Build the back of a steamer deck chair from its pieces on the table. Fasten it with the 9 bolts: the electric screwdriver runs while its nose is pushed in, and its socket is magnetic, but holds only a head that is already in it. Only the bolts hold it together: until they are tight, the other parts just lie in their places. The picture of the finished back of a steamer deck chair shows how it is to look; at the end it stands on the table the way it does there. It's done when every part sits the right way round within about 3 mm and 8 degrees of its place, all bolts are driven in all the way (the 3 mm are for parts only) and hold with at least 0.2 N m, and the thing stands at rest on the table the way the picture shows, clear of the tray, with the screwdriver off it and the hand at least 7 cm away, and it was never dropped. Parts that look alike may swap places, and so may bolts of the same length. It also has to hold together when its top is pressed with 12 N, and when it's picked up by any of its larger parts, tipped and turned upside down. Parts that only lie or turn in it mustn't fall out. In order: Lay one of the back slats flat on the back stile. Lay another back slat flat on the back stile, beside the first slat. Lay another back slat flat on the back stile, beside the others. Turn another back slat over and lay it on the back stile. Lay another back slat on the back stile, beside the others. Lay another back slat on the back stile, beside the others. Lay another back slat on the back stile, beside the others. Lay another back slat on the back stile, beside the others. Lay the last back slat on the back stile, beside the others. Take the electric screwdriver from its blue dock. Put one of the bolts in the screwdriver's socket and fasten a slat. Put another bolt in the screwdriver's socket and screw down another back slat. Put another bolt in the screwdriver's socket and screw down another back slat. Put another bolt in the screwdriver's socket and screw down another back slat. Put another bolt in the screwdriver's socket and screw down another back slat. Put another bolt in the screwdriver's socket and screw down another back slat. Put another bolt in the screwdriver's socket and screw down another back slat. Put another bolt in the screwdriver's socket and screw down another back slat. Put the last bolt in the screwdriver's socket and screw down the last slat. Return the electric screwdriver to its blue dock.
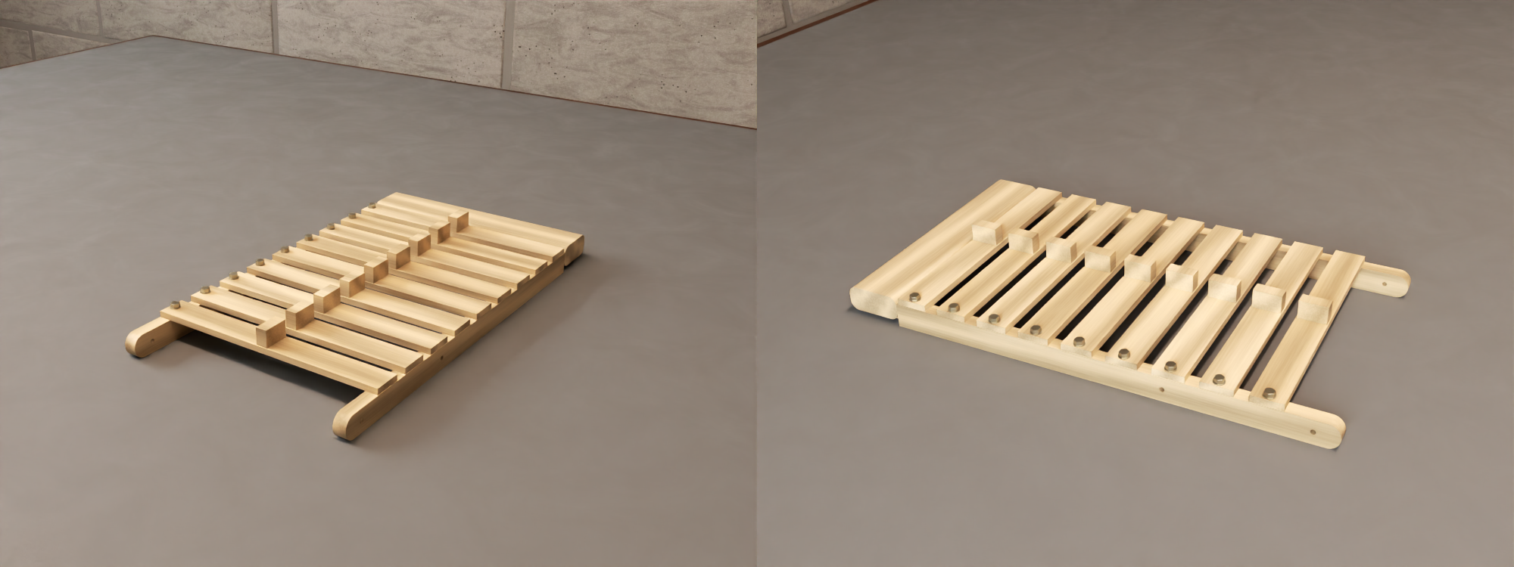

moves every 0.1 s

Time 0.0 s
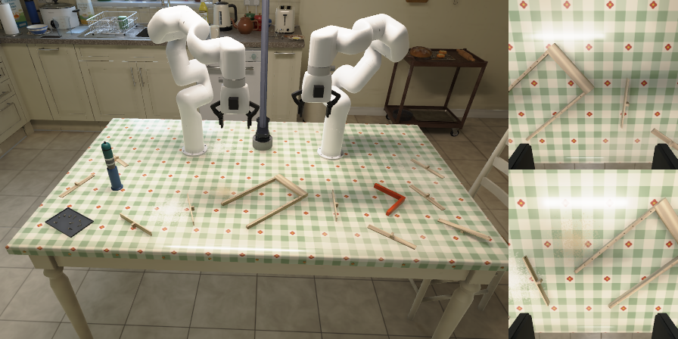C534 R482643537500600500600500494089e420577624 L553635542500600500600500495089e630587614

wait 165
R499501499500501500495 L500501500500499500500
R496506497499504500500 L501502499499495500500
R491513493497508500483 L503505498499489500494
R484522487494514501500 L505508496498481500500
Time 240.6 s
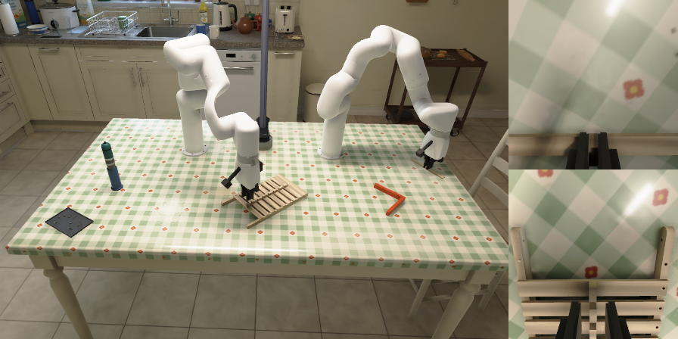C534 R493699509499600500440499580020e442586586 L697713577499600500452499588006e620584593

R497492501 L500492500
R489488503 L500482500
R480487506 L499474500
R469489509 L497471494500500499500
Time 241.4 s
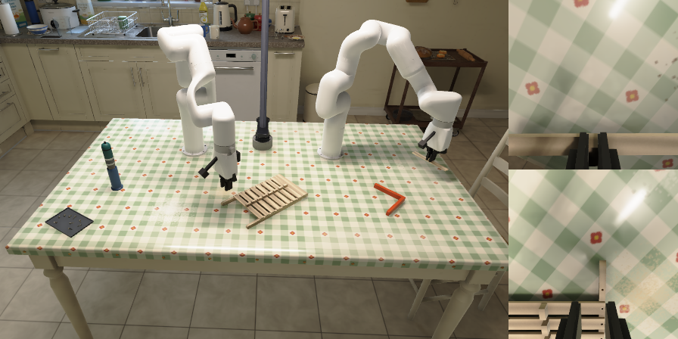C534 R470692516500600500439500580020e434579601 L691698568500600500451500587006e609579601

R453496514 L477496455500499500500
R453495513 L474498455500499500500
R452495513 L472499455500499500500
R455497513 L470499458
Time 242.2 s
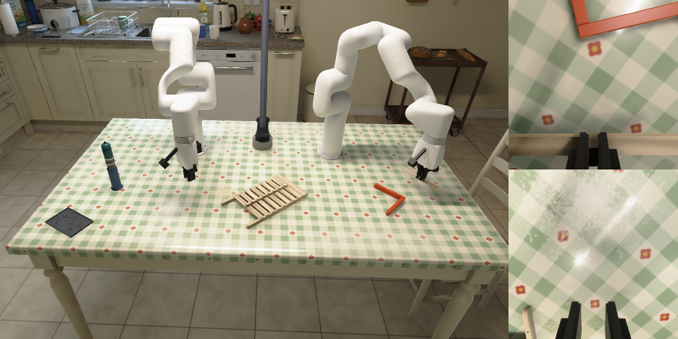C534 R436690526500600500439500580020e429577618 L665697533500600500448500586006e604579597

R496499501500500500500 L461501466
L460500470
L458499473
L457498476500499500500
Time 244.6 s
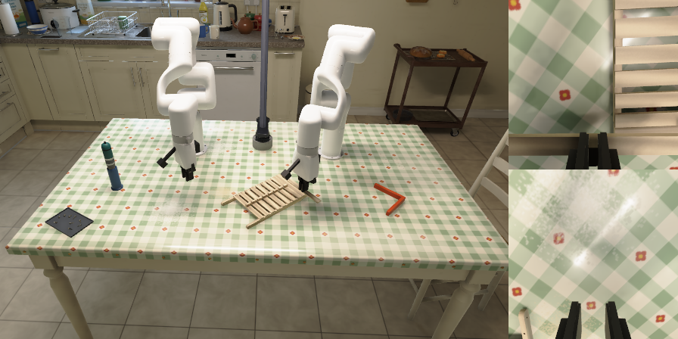C534 R435689527500600500439500580020e429577619 L543694515501600500443501582006e586579594

L451497509500499500500
L451497502500499500500
L452498494
L453498487500499501500
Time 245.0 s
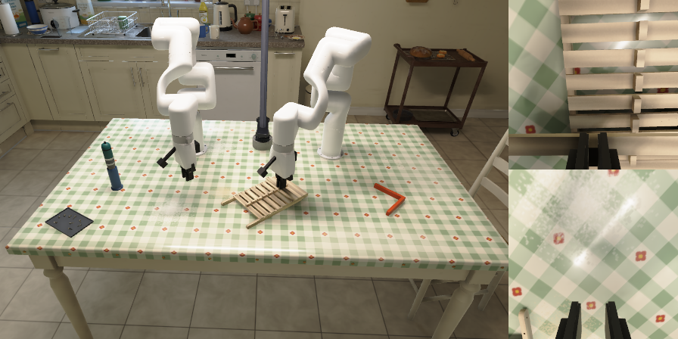C534 R435689527500600500439500580020e429577619 L522693516501600500442501581006e581581588

L453498483500499501500
L454499482500499500500
L453500482500499500500
L455501484
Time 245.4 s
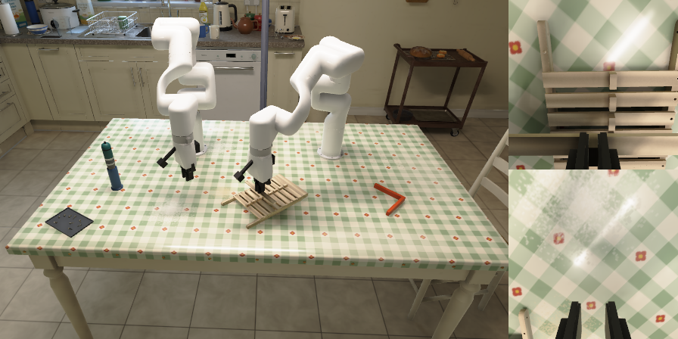C534 R435689527500600500439500580020e429577619 L502693509500600500440500580006e573589575

L460503485500499500500
L469507489
L481512493
L491513497
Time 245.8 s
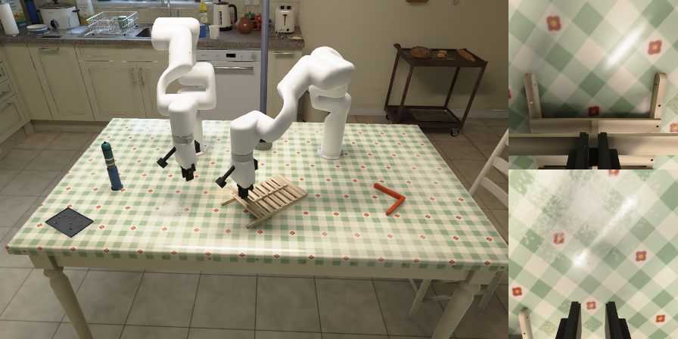C534 R436689527500600500439500580020e429577619 L488696505501600500440500580006e565597568

L497510499
L499505500499500501500
hold
hold
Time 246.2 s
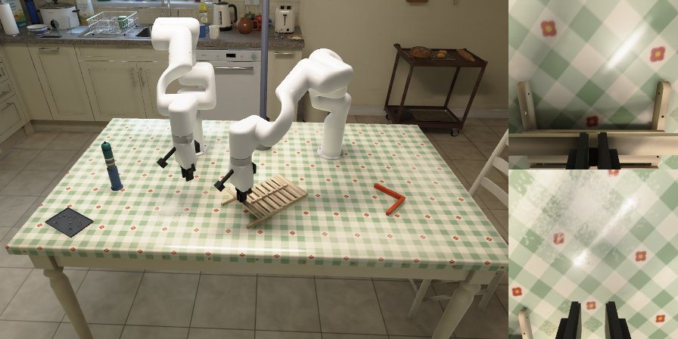C534 R435689527500600500439500580020e429577619 L487699505500600500440500580006e564598567

hold
hold
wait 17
L500505500
L500513500
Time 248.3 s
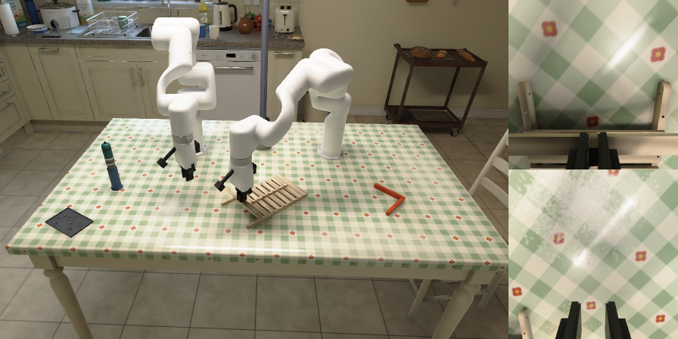C534 R435689527500600500439500580020e429577619 L487699504500600500440500580006e564598567

L500518501
L500518501501500500500
L499513499
L500512499
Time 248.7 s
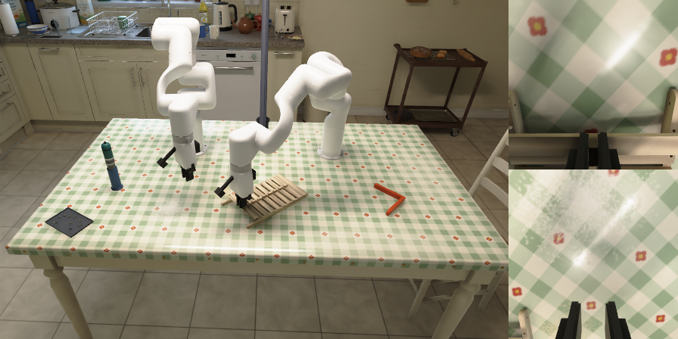C534 R435689527500600500439500580020e429577619 L487706505500600501440500580006e563601565

L500508500
L500506500
L501504500
hold
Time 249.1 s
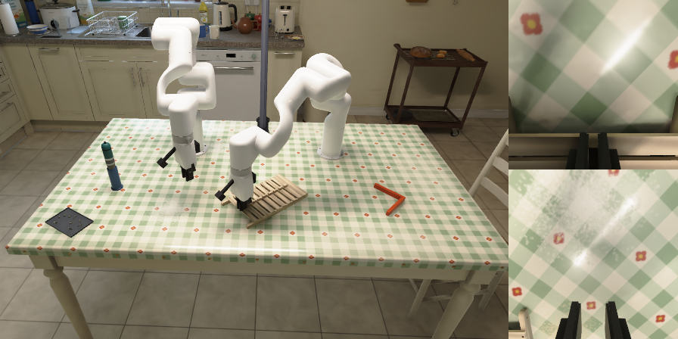C534 R435689527500600500439500580020e429577619 L487709505500600501440500580006e562602564

hold
L500500500
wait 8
L500501500500500500514
L500502500500500500513
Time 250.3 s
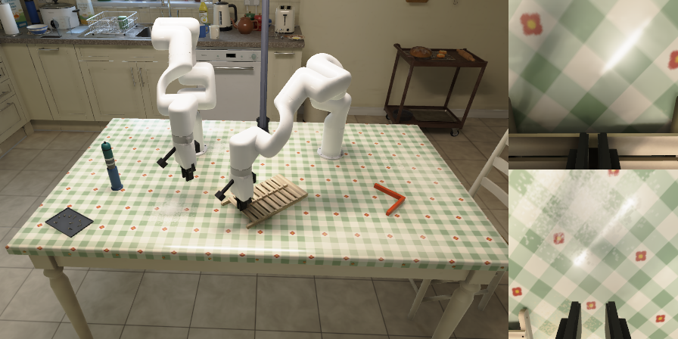C534 R435689527500600500439500580020e429577619 L487709505500600501440500580007e562602564

hold
L500500500
hold
L500497500
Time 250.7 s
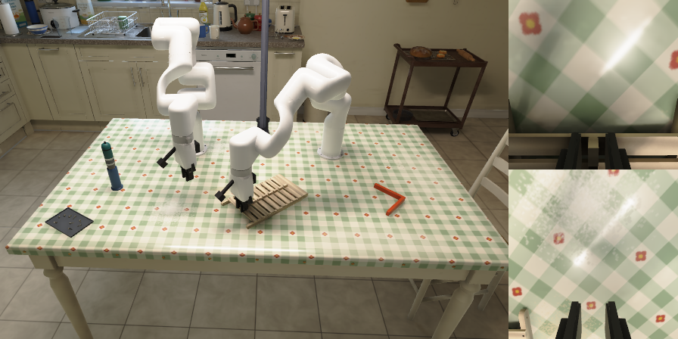C534 R435689527500600500439500580020e429577619 L487709505500600501440500580020e562602564

L500493500
L500487500
L500482500
L499481499
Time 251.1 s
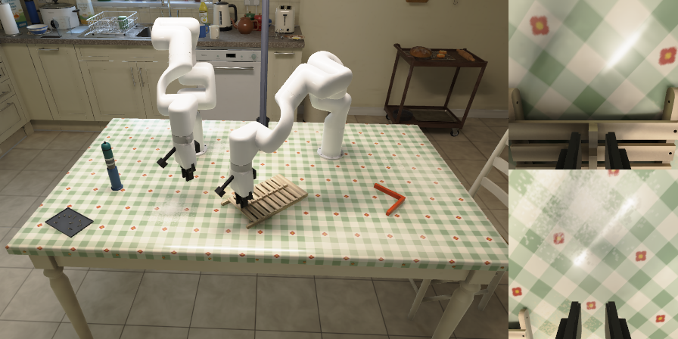C534 R435689527500600500439500580020e429577619 L487703505500600500440500580020e563600565

L499484500
L500489501
L500492500
L500496500
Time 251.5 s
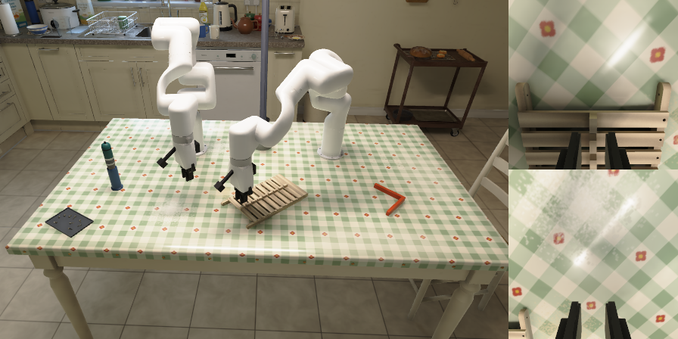C534 R435689527500600500439500580020e429577619 L487699505500600500439500580020e564598567

hold
hold
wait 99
R500500500500500500505
R498500503500501500500 L500497500500499500500
